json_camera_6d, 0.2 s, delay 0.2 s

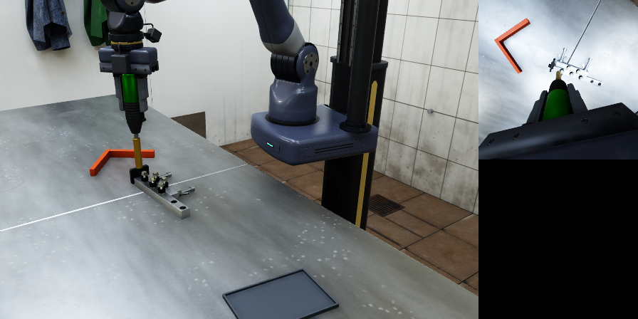R -228 -117 941, 0 92 40, 97 9 -21, 36. Base. Camera 1218, 0 -92 -39
{"arm": {"position": [-0.228, -0.117, 0.941], "rotation": [0.228, -0.388, 0.893, 0.974, 0.089, -0.210], "gripper": 0.036}, "base": [0.000, 0.000, 0.000]}

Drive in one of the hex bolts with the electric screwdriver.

{"arm": {"position": [-0.229, -0.118, 0.942], "rotation": [0.168, -0.394, 0.904, 0.986, 0.065, -0.155], "gripper": 0.000}, "base": [0.000, 0.000, 0.000]}
